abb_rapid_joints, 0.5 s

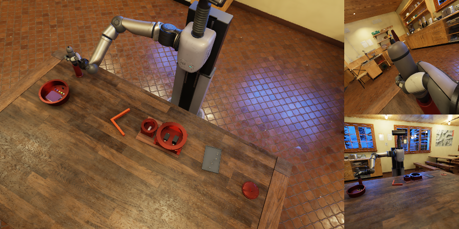R joints 101 80 39 79 21 85 32, 370 -684 151, 49 -84 -22, -87 -50 -2, 0, tips 14 41 101, 18 47 105, 4 46 104, -11 46 104. Torso joints 754. Base. Camera 977 258 1168, -50 -17 -85, -47 88 10
MoveAbsJ [101.1,80.2,39.3,79.2,20.7,84.9,31.5], vmax, fine, tool0;
g_MoveTo 0.0;
Set_thumb [14.1,40.6,100.6];
Set_index [17.8,47.1,104.7];
Set_middle [3.8,45.9,104.0];
Set_ring [-10.9,46.1,103.7];
Set_torso [754.3];
Set_base [0.0,0.0,0.0];

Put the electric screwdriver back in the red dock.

MoveAbsJ [100.9,80.0,39.1,79.1,21.0,84.7,31.6], vmax, fine, tool0;
Set_thumb [16.9,48.4,96.9];
Set_index [16.6,38.2,100.5];
Set_middle [3.9,45.8,104.0];
Set_ring [-10.9,45.6,103.6];
